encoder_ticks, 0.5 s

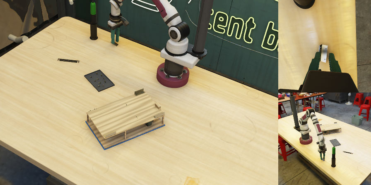R joints 101 47 97 -11 42 -7, -83 -422 24, 0 0 -100, -97 26 0, 21. Camera 1498 624 1301, -66 -36 -66, -52 85 5
3200,2580,3148,1928,2529,1965,21

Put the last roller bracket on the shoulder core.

3192,2590,3147,1928,2519,1976,21
